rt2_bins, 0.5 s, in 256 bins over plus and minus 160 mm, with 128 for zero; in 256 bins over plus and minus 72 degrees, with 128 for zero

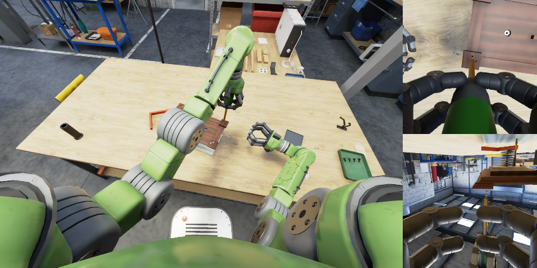R 509 -240 136, 57 82 -1, -82 57 0, 13, tips 18 -14 130, 18 15 131, -18 15 130, -18 -14 130. L 552 -114 262, -1 -3 -100, 34 94 -3, 6, tips 19 12 129, 18 -11 130, -18 -7 129, -18 10 129. Base. Camera 104 -2 717, 54 1 -84, 1 -100 0

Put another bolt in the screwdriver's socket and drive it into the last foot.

0 128 128 128 128 128 128 229 128 128 128 128 128 128 128 128 128 128 128 128 126 129 123 128 128 128 255 128 128 128 128 128 128 127 128 129 128 128 128 128 128 128
